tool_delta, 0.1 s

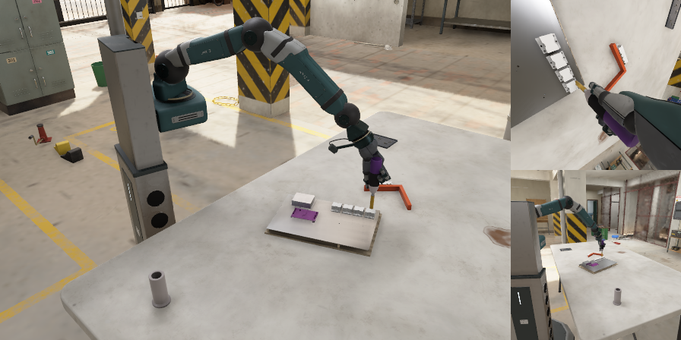R 360 665 1101, 32 53 -78, 49 61 62, 0, tips 71 93 78, 22 50 86, 5 42 73. Base. Camera 815, -2 48 88, 100 4 0

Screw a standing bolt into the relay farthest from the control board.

R499502499500500500500t493503501i500498494m500502494 B500500500
